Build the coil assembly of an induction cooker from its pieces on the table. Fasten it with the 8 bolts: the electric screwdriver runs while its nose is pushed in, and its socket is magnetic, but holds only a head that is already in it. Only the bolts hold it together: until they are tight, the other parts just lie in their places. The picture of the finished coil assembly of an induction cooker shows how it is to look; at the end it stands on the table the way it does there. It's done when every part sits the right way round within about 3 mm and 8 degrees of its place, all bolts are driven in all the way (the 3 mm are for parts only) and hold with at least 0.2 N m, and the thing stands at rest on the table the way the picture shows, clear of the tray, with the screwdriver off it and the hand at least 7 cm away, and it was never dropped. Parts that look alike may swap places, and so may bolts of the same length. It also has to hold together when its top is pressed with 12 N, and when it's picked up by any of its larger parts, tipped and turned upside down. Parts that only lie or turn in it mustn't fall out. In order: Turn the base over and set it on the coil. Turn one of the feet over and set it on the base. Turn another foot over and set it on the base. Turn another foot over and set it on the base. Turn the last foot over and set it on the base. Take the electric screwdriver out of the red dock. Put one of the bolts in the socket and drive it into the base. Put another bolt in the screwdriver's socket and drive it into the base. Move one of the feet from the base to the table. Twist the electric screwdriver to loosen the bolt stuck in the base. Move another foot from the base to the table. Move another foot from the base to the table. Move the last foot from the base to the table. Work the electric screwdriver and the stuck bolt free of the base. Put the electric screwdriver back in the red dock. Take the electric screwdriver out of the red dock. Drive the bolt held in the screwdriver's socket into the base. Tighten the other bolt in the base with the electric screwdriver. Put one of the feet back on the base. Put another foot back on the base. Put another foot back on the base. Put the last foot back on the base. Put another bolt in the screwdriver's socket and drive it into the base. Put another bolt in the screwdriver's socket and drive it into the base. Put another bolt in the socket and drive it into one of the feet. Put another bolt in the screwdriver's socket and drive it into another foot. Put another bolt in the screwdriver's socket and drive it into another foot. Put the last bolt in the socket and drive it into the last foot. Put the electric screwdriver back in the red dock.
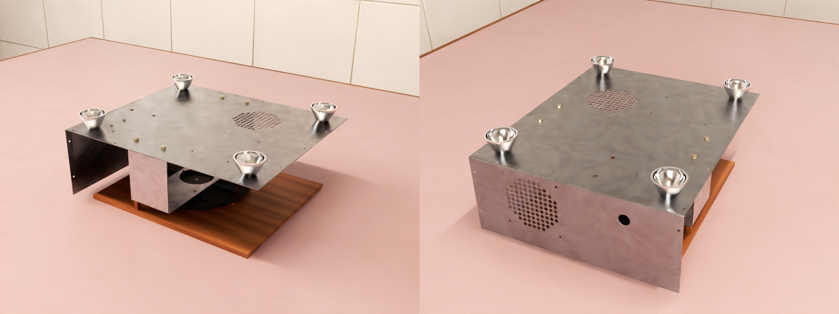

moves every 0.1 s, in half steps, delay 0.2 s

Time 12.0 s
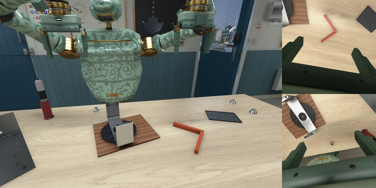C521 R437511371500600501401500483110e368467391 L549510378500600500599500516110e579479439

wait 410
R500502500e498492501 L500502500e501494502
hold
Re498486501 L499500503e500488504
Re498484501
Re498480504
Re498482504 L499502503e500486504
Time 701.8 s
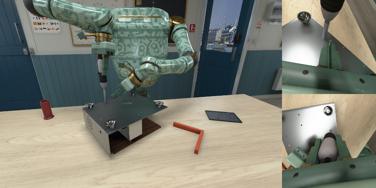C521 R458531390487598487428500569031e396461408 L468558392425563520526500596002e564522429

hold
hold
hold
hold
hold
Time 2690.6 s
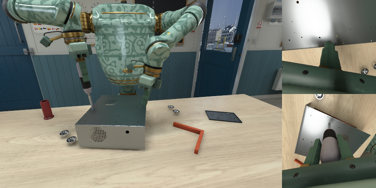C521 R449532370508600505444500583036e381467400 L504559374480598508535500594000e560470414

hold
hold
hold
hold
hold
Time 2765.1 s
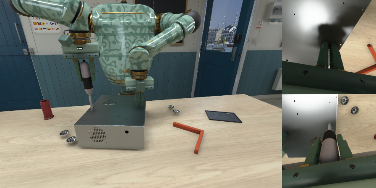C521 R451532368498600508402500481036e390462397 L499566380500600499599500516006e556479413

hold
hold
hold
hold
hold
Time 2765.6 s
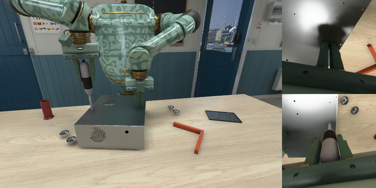C521 R451532368498600508402500481036e390462397 L499566380500600499599500516006e556479413

hold
hold
hold
hold
hold
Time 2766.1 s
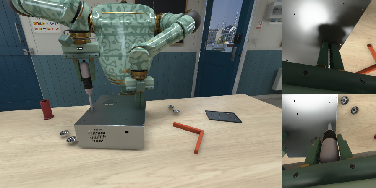C521 R451532368498600508402500481036e390462397 L499566380500600499599500516006e556479413

R502500499501500502518
R502500499501510502500
R502500499501524502500
R499500498501534502500
R499498498499538503500
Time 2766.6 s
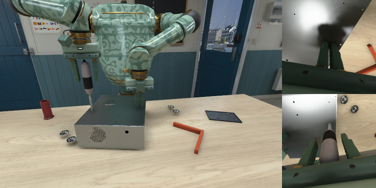C521 R452532368498600509401499490054e390462396 L499566380500600499599500516006e556479413

R500500500499538503500
R499500503502536503500
R498500501502536503500
R500500500499536503500
R502500499499536503500
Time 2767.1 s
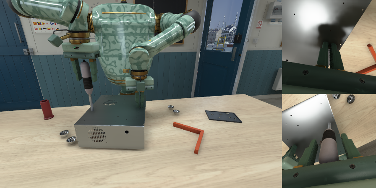C521 R451532368498599510403496525054e389463397 L499566380500600499599500516006e556479413

R499500498500536504500
R499500498500536504500
R502500499500536504500
R502498499500536504500
R502498499499536503500e498512501
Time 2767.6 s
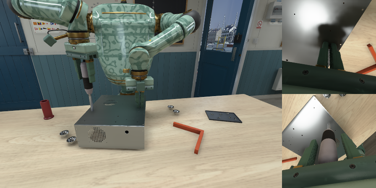C521 R451532368498599510418493557054e389464396 L499566380500600499599500516006e556479413

R502500499499536503500
R500502500500536504500
R500502500500536504500
R501500497499536503500
R501500497499536503500
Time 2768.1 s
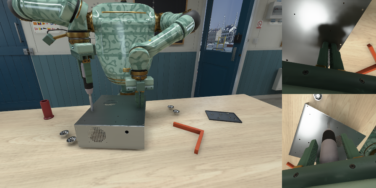C521 R451531369498599511444490582054e389466397 L499566380500600499599500516006e555478413

R499500498500538504500
R500500500500538504500
R502500499499536503500
R502500499499536503500
R502502499500536504500
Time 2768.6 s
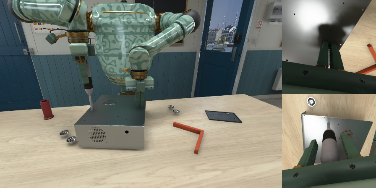C521 R451531368499599511480489597054e388468397 L499566380500600499599500516006e555478413

R502502499500536504500
R502500499498536504500
R500500500498536504500
R500500500500536504500
R502500499500536504500
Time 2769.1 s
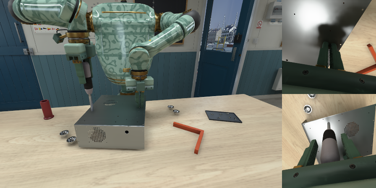C521 R451531369499599510516490598054e388469397 L499566380500600499599500516006e555478413

R502500499499536503500
R500500500499536503500
R500500500500536504500
R502500499500536504500
R501500497499536503500
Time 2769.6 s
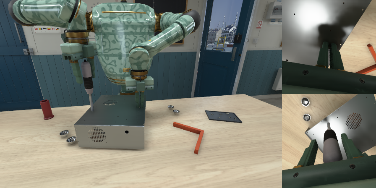C521 R451531369499599511546491588054e388471397 L499566380500600499599500516006e555478413

R499500498498536504500
R500500500499536505500
R502500499500536504500
R502500496499536503500
R501500497499536503500
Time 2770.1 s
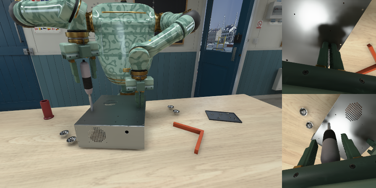C521 R451531368499599510576494564054e388472397 L499566380500600499599500516006e555478413

R502500499500536504500
R502500499500536504500
R502502499499536503500
R500502500499536503500
R502500499499536505500
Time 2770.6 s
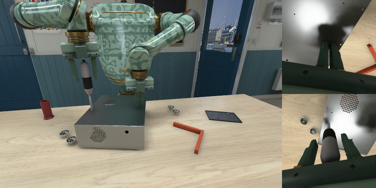C521 R451531368499599510594497534054e388474397 L499566380500600499599500516006e555478413

R502500499500526504500
R503500501501512502500
hold
hold
hold
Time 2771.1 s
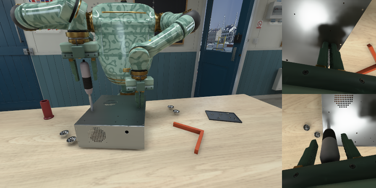C521 R451531368499599510598499518054e388475397 L499566380500600499599500516006e555478413

hold
hold
R501502497500500500482
hold
hold
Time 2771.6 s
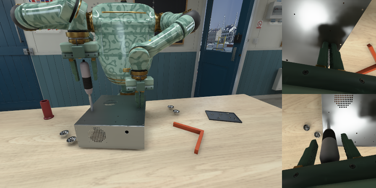C521 R451532368499599510598499518037e388475397 L499566380500600499599500516006e555478413

hold
hold
hold
hold
hold
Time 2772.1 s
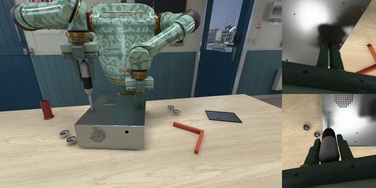C521 R451532368499599510598499518036e388475397 L499566380500600499599500516006e555478413

hold
hold
hold
hold
hold
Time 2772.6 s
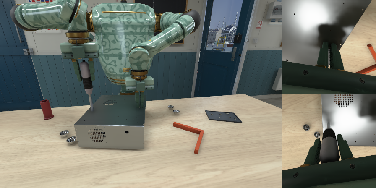C521 R451532368499599510598499518036e388475397 L499566380500600499599500516006e555478413

hold
hold
R500500500500498500500
R501500502500492500500
R503500501498484501500
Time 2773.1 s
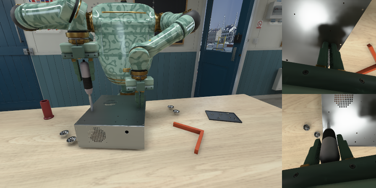C521 R451532368499599510598499520036e388475397 L499566380500600499599500516006e555478413

R504500502497478499500
R504500502497476499500
R503498501498478501500
R503498501500478500500
R504500500500478500500
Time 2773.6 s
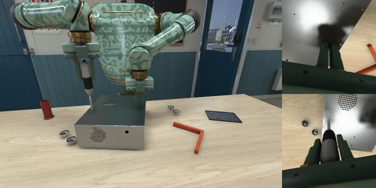C521 R451531369497600508592500539036e388473397 L499566380500600499599500516006e555478413

R504500500500478500500
R504500500500486500500
hold
hold
hold
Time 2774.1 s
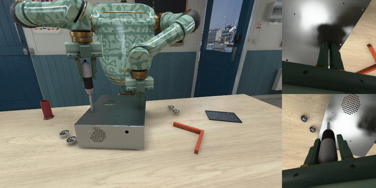C521 R452531369496600507586500551036e389472397 L499566380500600499599500516006e555478413

hold
hold
hold
hold
hold
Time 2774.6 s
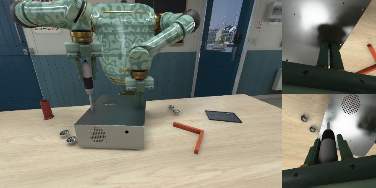C521 R452531369496600507586500551036e389472397 L499566380500600499599500516006e555478413

hold
hold
R500500500500496500500
R500500500501486502500
R502502499501480502500
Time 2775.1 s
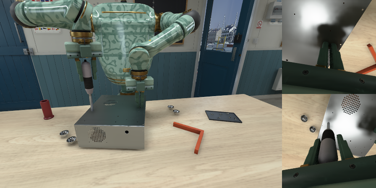C521 R452531369496600507585500553036e389472397 L499566380500600499599500516006e555478413

R502500499500478500500
R503498501500478500500
R503500501500478500500e503502498
R503500501500476500500
R503500501500478500500
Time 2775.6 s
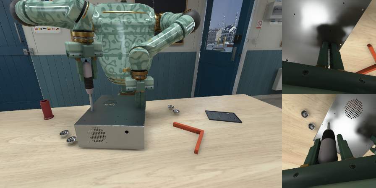C521 R452531370494600506571500570036e390471396 L499566380500600499599500516006e555478413

R503500501500482500500
hold
hold
hold
hold
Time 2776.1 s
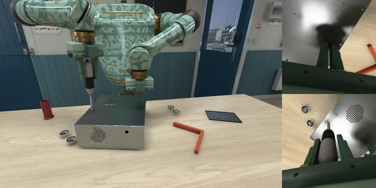C521 R453531370493600505564500577036e390471396 L499566380500600499599500516006e555478413

hold
hold
hold
hold
hold
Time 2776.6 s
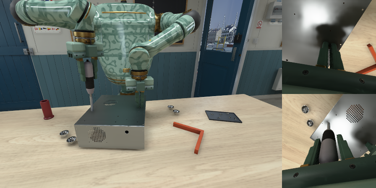C521 R453531370493600505564500577036e390471396 L499566380500600499599500516006e555478413

hold
R499500498500498500500
R500500500501490502500
R502500499501482502500
R503500501500478500500
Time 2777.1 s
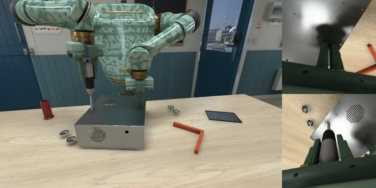C521 R452531370493600505560500580036e390470396 L499566380500600499599500516006e555478413

R501500502500478500500
R501500502500478500500
R504500502500478500500
R504500502500478500500
R503500501502478499500
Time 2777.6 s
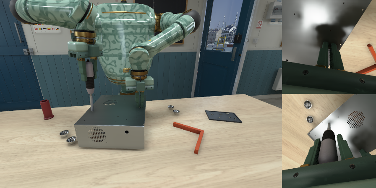C521 R453531371492600503541501591036e391469396 L499566380500600499599500516006e555478413

R502500499502484499500
hold
hold
hold
R500502500
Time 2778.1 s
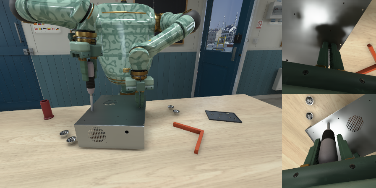C521 R453531371492600503533500595036e391468396 L499566380500600499599500516006e555478413

hold
hold
R502500499
hold
hold
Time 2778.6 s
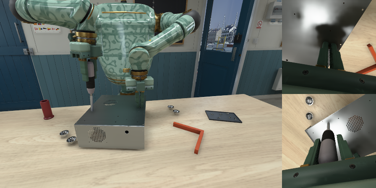C521 R453531371492600503533500594036e391468396 L499566380500600499599500516006e555478413

hold
R502500499498496501500
R502500499498488501500
R501500502501480502500
R501502502501478502500
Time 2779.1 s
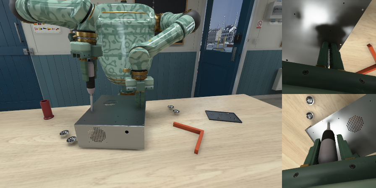C521 R453531371492600502529501596036e391468396 L499566380500600499599500516006e555478413

R501502502500478500500
R500500500500478500500
R500498500500478500500
R503500501500478500500
R502502499500482500500
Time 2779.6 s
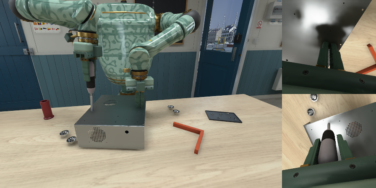C521 R453532372491600500506501600036e391466396 L499566380500600499599500516006e555478413

R500500500
R500500500
hold
hold
hold
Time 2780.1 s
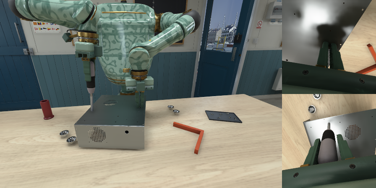C521 R453532372491600499500501600036e391466396 L499566380500600499599500516006e555478413

hold
hold
hold
hold
hold
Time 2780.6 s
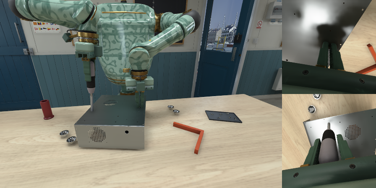C521 R453532372491600499500501600036e391466396 L499566380500600499599500516006e555478413

R502500499500498500500
R500500500500490500500
R501500502502480499500
R501500502502476499500
R501500502500478500500
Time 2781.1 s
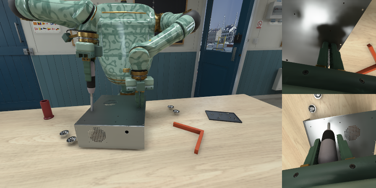C521 R453532372492600499489500599036e390466396 L499566380500600499599500516006e555478413

R502500499500478500500
R502500499500476500500
R500500500501476502500
R500500500501480502500
R502500499500488500500
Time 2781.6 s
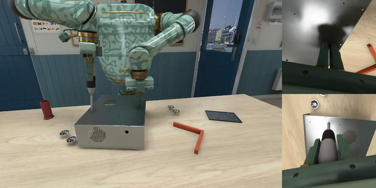C521 R453532373492600497470500595036e390464396 L499566380500600499599500516006e555478413

hold
R500500500
hold
hold
hold
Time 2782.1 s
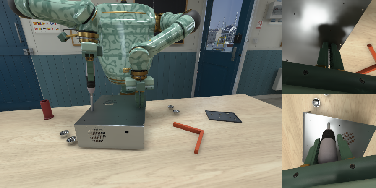C521 R453532373492600497465500594036e390464396 L499566380500600499599500516006e555478413

hold
hold
hold
hold
hold
